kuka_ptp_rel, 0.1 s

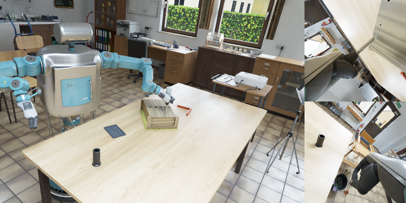R joints 76 86 -71 135 57 -66 56, 428 -330 218, 0 1 -100, 100 1 0, 0, tips 18 40 105, 19 51 108, 7 44 66. L joints 64 78 -73 114 10 -87 7, 468 569 223, -6 96 -28, -95 3 30, 0, tips 37 -65 102, 20 -34 74, 6 -35 72. Torso joints 290. Base. Camera 1502 -504 841, -70 59 -40, 61 79 10

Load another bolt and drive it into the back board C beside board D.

R: PTP_REL {A1 -0.02, A2 0.11, A3 0.00, A4 0.05, A5 0.01, A6 0.08, A7 -0.02}
L: PTP_REL {A1 0.03, A2 0.08, A3 0.06, A4 0.21, A5 0.04, A6 -0.15, A7 -0.03}
